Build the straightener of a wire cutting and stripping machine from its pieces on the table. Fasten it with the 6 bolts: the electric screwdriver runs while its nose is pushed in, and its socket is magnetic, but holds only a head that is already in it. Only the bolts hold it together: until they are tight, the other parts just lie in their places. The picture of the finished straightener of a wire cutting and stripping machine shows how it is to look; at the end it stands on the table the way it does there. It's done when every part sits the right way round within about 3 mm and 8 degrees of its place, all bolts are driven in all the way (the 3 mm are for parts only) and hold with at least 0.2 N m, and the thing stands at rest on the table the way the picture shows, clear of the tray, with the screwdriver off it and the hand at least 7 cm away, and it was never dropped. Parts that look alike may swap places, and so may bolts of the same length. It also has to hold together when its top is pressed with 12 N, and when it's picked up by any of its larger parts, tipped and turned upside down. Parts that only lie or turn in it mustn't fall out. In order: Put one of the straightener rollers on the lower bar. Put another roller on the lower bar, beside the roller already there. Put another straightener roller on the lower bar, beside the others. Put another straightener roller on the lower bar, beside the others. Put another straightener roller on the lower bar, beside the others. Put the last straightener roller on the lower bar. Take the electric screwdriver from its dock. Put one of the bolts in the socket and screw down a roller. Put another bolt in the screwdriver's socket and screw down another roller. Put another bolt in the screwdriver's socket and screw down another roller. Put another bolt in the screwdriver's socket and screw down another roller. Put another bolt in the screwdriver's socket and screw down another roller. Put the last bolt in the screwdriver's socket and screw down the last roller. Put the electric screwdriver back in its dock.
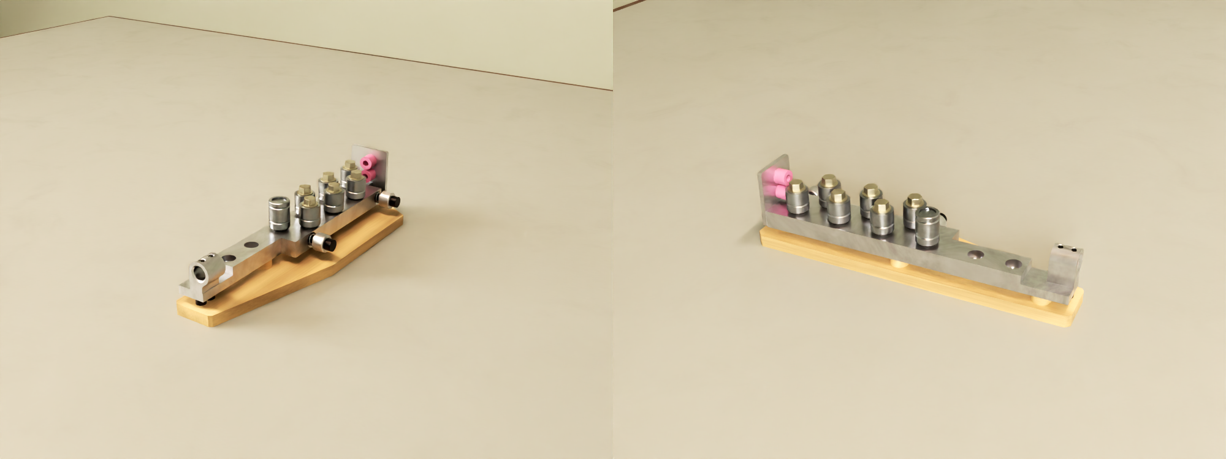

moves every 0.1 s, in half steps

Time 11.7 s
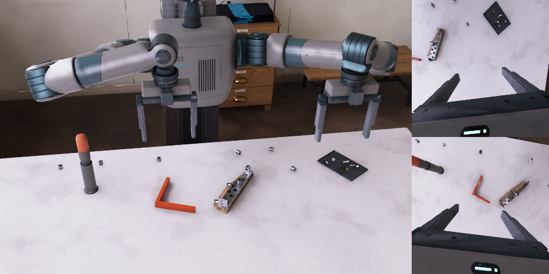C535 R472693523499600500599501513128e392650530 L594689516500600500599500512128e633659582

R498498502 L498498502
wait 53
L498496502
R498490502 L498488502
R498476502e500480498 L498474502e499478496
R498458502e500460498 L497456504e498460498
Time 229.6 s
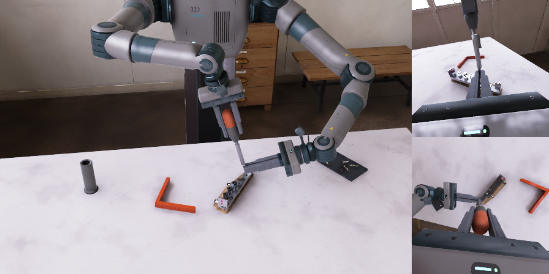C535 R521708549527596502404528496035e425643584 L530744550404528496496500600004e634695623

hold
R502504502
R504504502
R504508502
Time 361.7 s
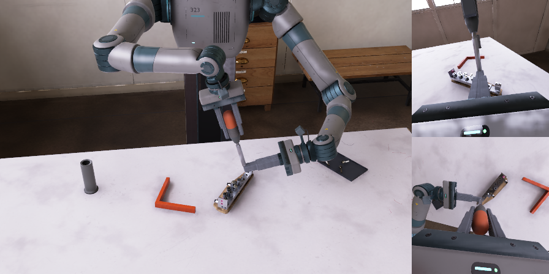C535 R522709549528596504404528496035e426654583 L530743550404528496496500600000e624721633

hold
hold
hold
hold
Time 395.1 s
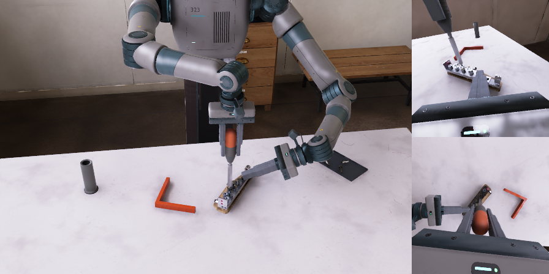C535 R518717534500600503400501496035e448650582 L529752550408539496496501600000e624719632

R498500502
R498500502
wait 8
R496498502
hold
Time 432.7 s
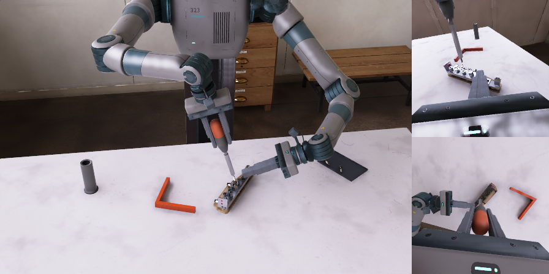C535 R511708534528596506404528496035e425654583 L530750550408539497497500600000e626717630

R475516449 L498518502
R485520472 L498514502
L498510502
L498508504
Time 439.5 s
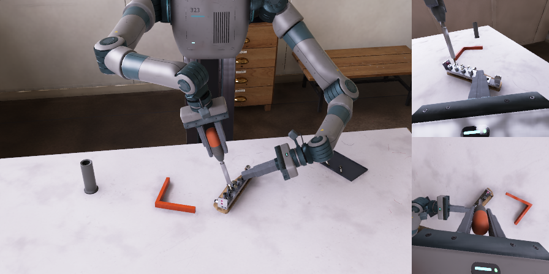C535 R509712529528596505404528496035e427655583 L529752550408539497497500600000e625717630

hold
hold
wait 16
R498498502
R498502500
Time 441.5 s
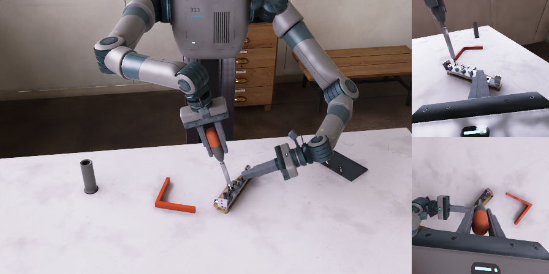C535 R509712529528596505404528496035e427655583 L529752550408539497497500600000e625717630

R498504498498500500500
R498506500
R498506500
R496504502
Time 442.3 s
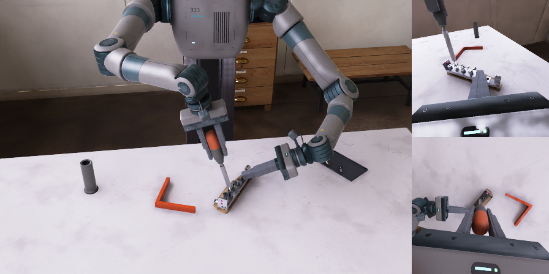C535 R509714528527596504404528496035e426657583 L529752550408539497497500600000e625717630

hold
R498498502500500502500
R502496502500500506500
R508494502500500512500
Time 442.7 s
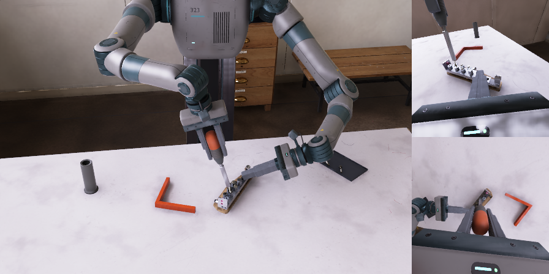C535 R508714528527596504404527496035e427656583 L529752550408539497497500600000e625717630

R516492502500500516500
R524492503499500520500
R530494503499500524500
R534494503497500526500
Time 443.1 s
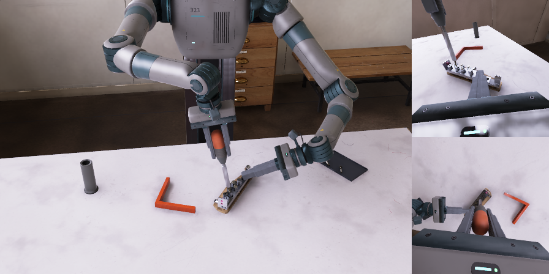C535 R512714528517598504402517496035e435653582 L529752550408539497497500600000e625717630

R536494503497500526500
R534496503497500524500
R530494501497500520500 L498508504500500496500
R522496501500500514500
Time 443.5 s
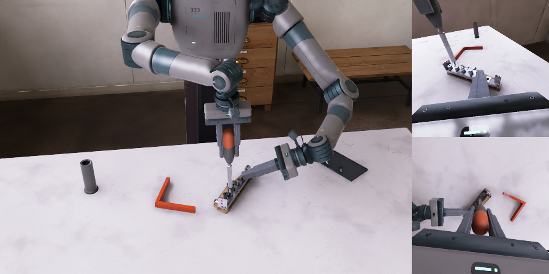C535 R517713529504600504400504496035e449650582 L529752550408539497497500600000e625717630

R514496502
hold
R500496502
hold
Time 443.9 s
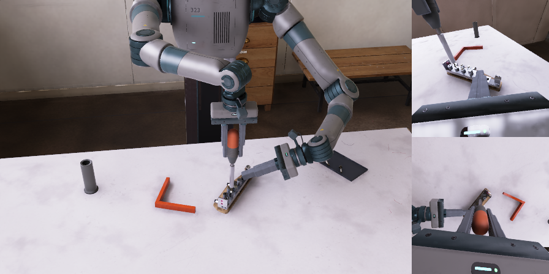C535 R519713528500600504400501496035e454649582 L529752550408540497497500600000e625717630

hold
hold
hold
hold
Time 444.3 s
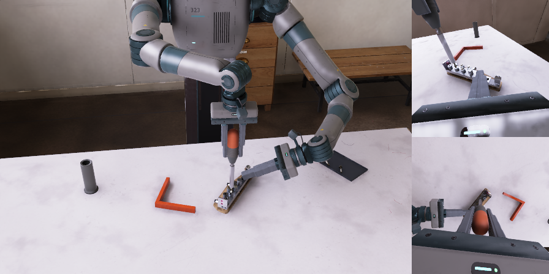C535 R519713528500600504400501496035e454649582 L529752550408540497497500600000e625717630

hold
hold
hold
hold
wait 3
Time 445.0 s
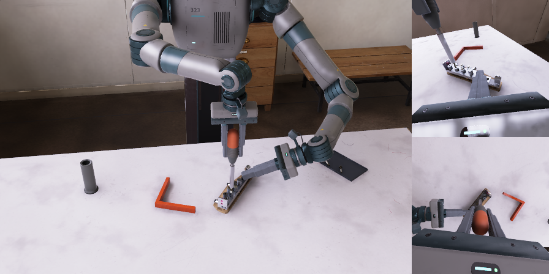C535 R519713528500600504400501496035e454649582 L529752550408540497497500600000e625717630

hold
hold
hold
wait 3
R498500502
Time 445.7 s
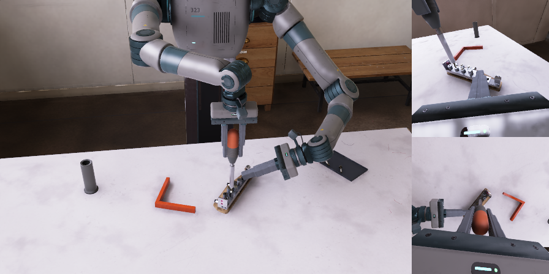C535 R519713528500600504400501496035e454649582 L529752550408540497497500600000e625717630

R498502502
R498506502
R498508502
R498510502
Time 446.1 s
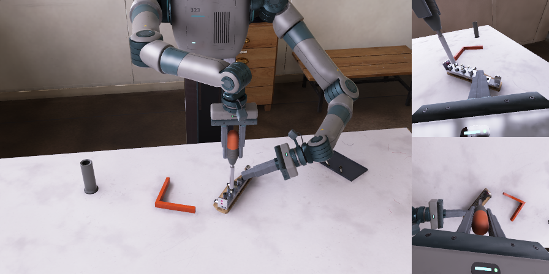C535 R519715528500600504400501496035e454650582 L529752550408540497497500600000e625717630

R498510502
R498508502
R498506502
R498504502
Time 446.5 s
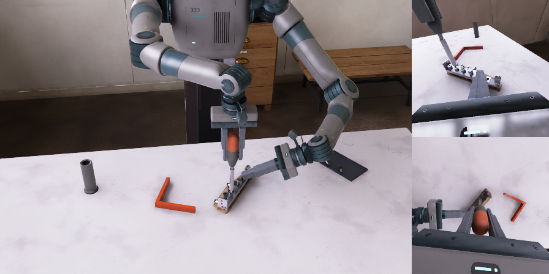C535 R519717528500600504400501496035e454651582 L529752550408540497497500600000e625717630

R498502502
R498500502
R498500502
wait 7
R498498502
R496498502
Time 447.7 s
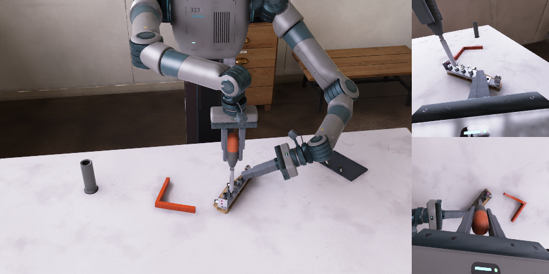C535 R519717528500600504400501496035e454651582 L529752550408540497497500600000e625717630

hold
R496496500
R498496500
R502496500
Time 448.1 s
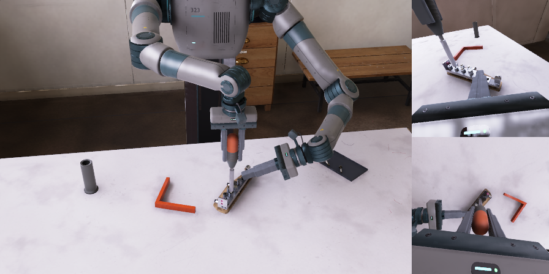C535 R519717528501600504400501496035e453651582 L529752550408539497497500600000e625717630

R502498502
R502498504
R500498506498500500500
hold
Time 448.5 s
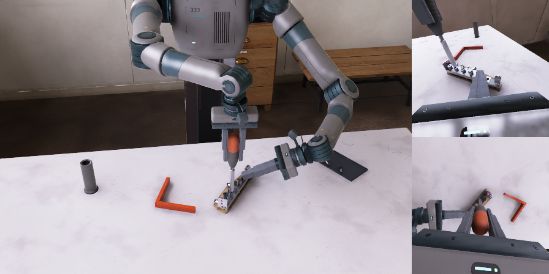C535 R520717528500600503400500496035e454651582 L529752550408540497497500600000e625717630

R496498506
hold
R494498504
R494500502
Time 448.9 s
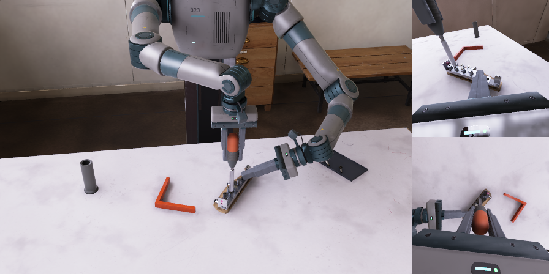C535 R519717529500600502400500496035e453651582 L529752550408540497497500600000e625717630

R494500500
R496498496
R500498496
R502500498
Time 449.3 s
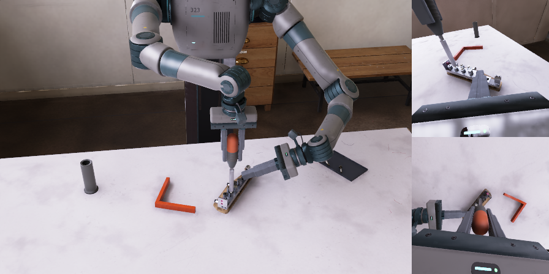C535 R519717528501600504400501496035e453651582 L529752550408540497497500600000e625717630

hold
R500498504
R498498504
hold
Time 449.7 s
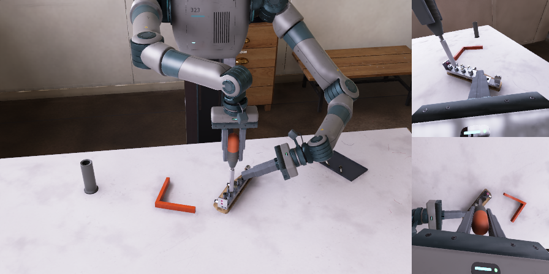C535 R519717528500600503400500496035e454651582 L529752550408540497497500600000e625717630

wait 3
R498498502
hold
hold
R498500502
R498504502
R498506502
hold
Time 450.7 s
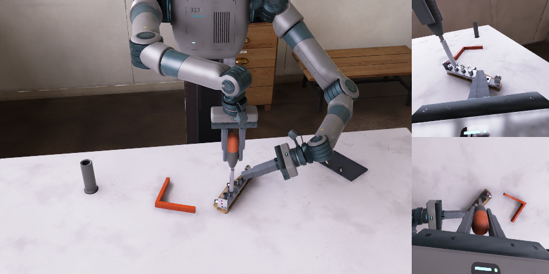C535 R519717528500600503400500496035e454651582 L529752550408540497497500600000e625717630

R498508502
hold
hold
R498506502
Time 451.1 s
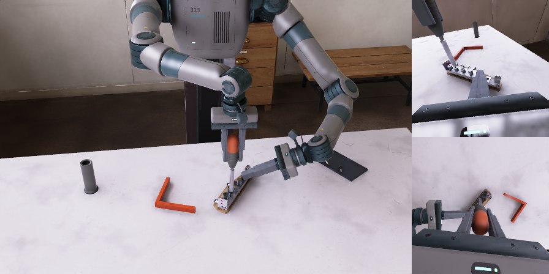C535 R519718528500600503400500496035e454651582 L529752550408540497497500600000e625717630

hold
R498508502
hold
hold
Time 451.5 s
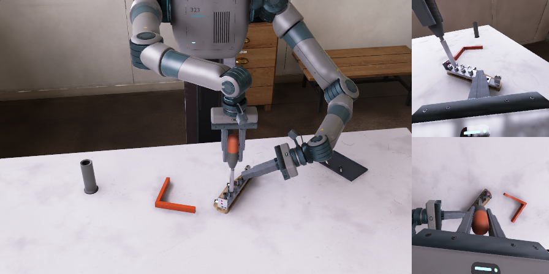C535 R519718528500600503400500496035e454652582 L529752550408540497497500600000e625717630

hold
R498508502
hold
hold
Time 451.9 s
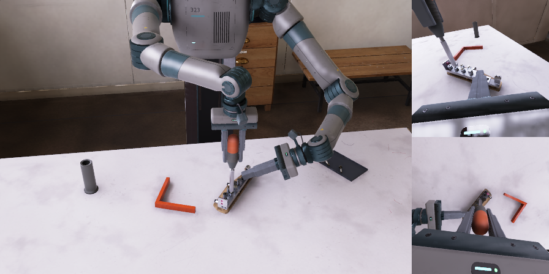C535 R519718528500600503400500496035e454652582 L529752550408540497497500600000e625717630

hold
hold
hold
hold
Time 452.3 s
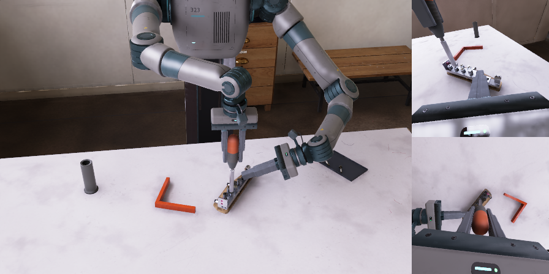C535 R519718528500600503400500496035e454652582 L529752550408540497497500600000e625717630

hold
hold
Re506498500
R498506502
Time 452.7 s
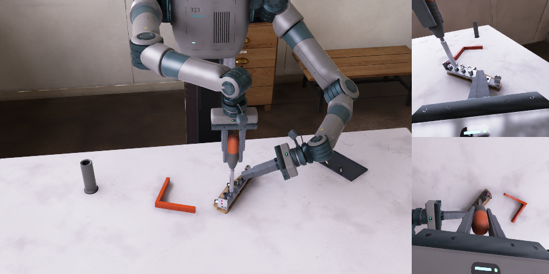C535 R519719528500600503400500496035e454652582 L529752550408540497497500600000e625717630

R498506502
hold
R498508502
hold
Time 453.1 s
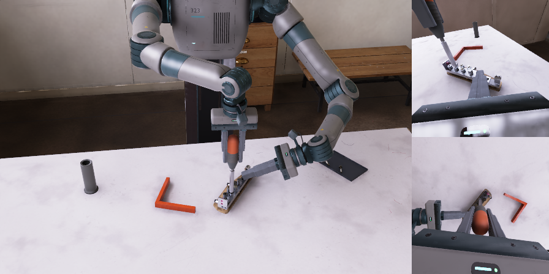C535 R519719528500600503400500496035e454651582 L529752550408540497497500600000e625718630

hold
hold
hold
R498508502
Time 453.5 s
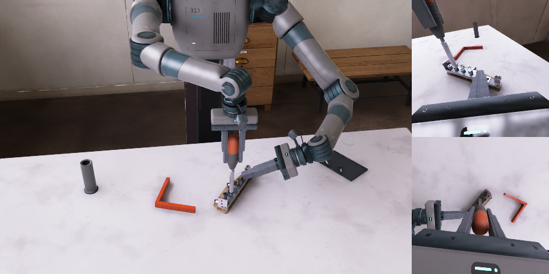C535 R519719528500600503400500496035e454651582 L529752550408540497497500600000e625718630

hold
R498508502
hold
R498508502
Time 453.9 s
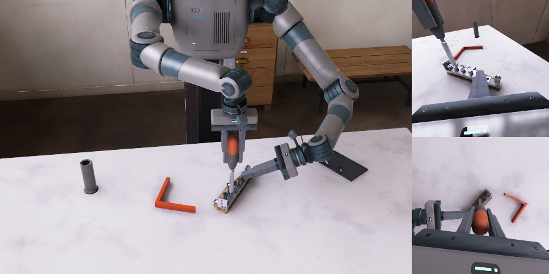C535 R519719528500600503400500496035e454651582 L529752550408540497497500600000e625718630

hold
R498508502
R498508502
hold
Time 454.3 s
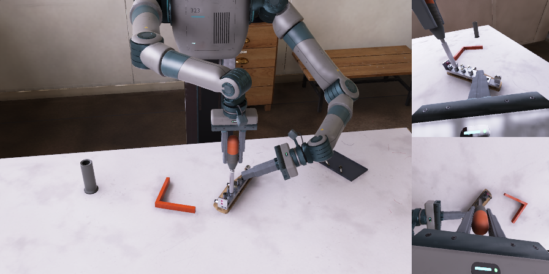C535 R519719528500600503400500496035e454651582 L529752550408540497497500600000e625718630

R498508502
hold
hold
hold
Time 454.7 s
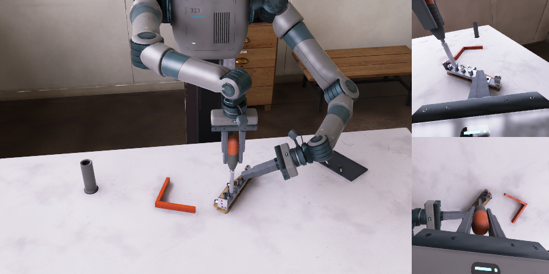C535 R519720528500600503400500495035e454651582 L529752550408540497497500600000e625718630

hold
hold
hold
R498508502
hold
hold
hold
hold
R498508502
hold
hold
hold
hold
R498508502
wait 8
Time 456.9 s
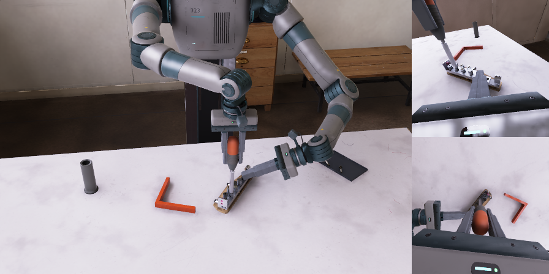C535 R519720528500600503400500496035e454652582 L529752550408540497497500600000e625718630

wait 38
R498506502
R498492502
R496474502
R496450504500500498500
R496428508500500496500
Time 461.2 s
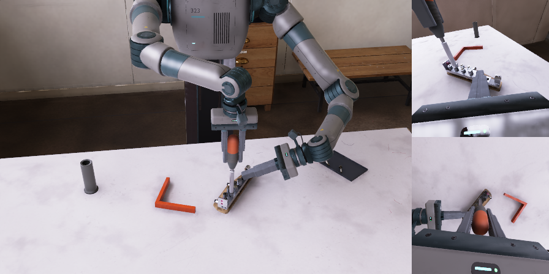C535 R519718528500600503400500496035e453650582 L529752550408539497497500600000e625718630

R495414526500500488500 L500508504
R495418548501500482500
R494432566503500476500
R496442576503500474500 L500504504
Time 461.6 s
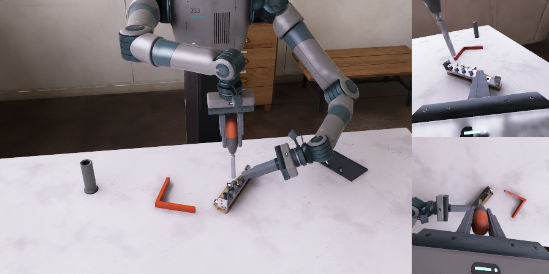C535 R519706534508600503400508496035e444645582 L529752550408539497497500600000e625718630

R498454580503500474500 L508486504
R500462578503500474500 L520464505500502496500
R496472568503500476500 L540440505498516488500
R494482556503500478500 L560424508499534478500
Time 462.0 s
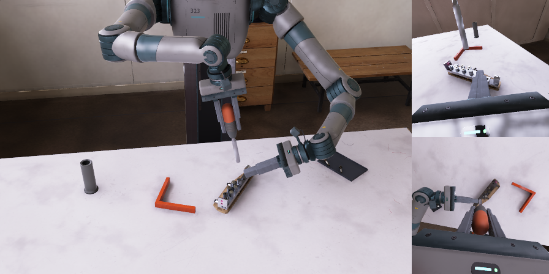C535 R519700545521598503402521496035e430645583 L532748550409541499498500600000e628715630

R493490538502500484500 L578430512495548464500
L592444515493556452540
R498496510 L602462517488560444500
L608474519482560437500e488392430
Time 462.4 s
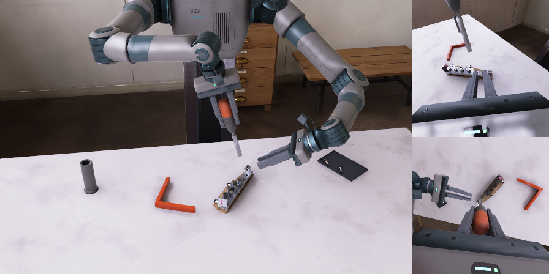C535 R518699549527596504404527496035e424647583 L544739552422560519525501597031e628700619

L609484521476560437500
L611490521472560437500
L611498521468560439500
L611500521464560443500
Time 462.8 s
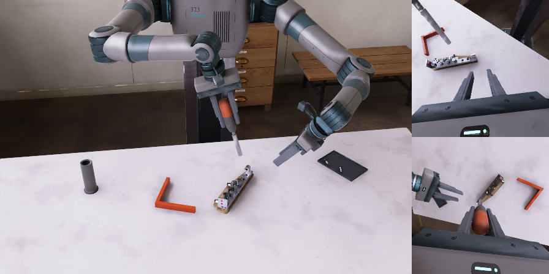C535 R518699549527596504404528496035e424647583 L561738555453584529554502584040e629687613

L612504519459560447500
L611506521455560453500
L611508521453560459500
L611512521453562465500
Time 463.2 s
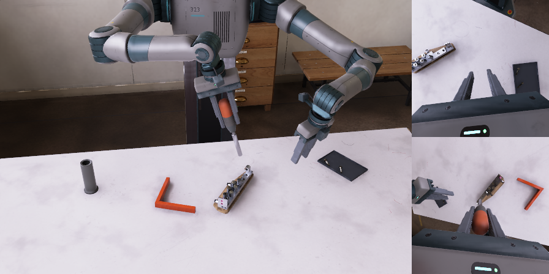C535 R518699549527596505404528496035e424647583 L578739558485597517578501563040e636680617

L613516521455564471500
L617518523459566477500
L617524523466568485500
L615526523474572491500
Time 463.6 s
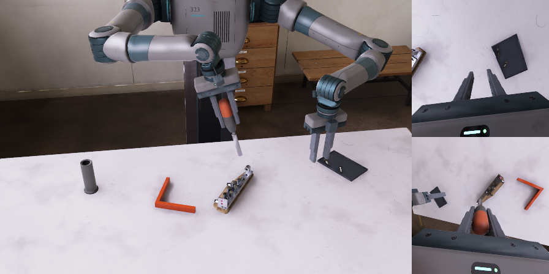C535 R518699549527596504404528496035e424647583 L596742561500600496595501532040e649677631

L609532521482574495500
L599536521486572498500
L578536516490564498500
L554534514494554498500
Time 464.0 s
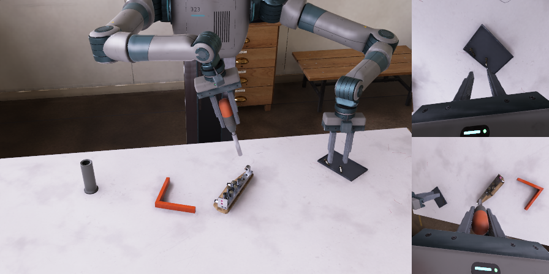C535 R518699549527596504404528496035e424647583 L612748564499599488600500495040e657675645

L530522507496536500500
hold
hold
hold
